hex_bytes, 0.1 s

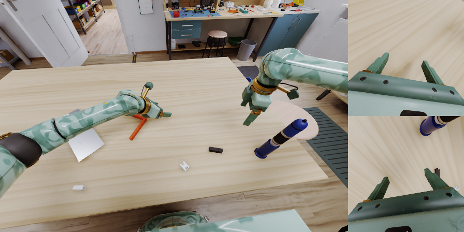R 293 389 332, 0 100 0, -23 0 -97, 95. L -58 454 410, 49 71 50, 72 0 -70, 89. Base. Camera 519, 0 78 63, 100 0 0

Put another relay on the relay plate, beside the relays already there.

80080080080080080023B7FC80B8037FE7F57D6824800800800
